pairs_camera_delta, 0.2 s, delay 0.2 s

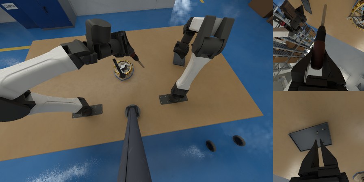R 372 -270 732, 0 38 92, -36 86 -36, 11. L -34 -208 483, 55 -53 65, -82 -18 55, 34. Camera 621, 0 -39 -92

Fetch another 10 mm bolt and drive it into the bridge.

R: position x=+1 y=+1 z=+6 rotation rx=-0.1 ry=-0.2 rz=-0.6 | L: position x=+0 y=+0 z=+0 rotation rx=-0.1 ry=+0.1 rz=+0.0 grip=-10
